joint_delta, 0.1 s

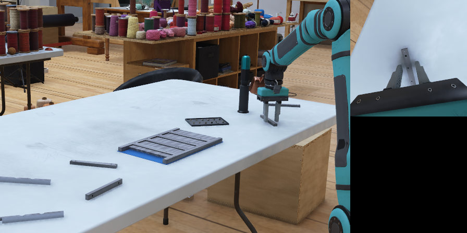R joints 44 13 103 0 63 -1, 561 -477 19, -1 1 -100, 68 73 0, 34. Base. Camera -322 1526 572, 54 -81 -25, -83 -56 2

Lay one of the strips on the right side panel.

R500501503500496503500
